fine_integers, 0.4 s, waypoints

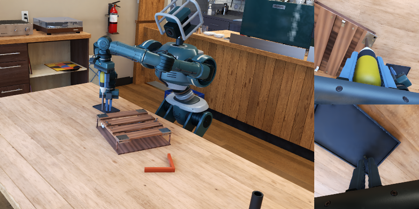R 386 -179 24, 1 -1 -100, -80 60 -1, 8. L 550 -1 257, -1 0 -100, 1 -100 0, 35. Base. Camera 1506 1363 803, -65 -66 -36, -73 68 8
38644,-17935,2361,-14018,28060,-128,754,55048,-50,25667,31378,136,-90,3500,0,0,0

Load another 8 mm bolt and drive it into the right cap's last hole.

38644,-17935,1561,-14200,27962,-8,877,55067,-99,25743,31376,136,-89,0,-7,-36,-2
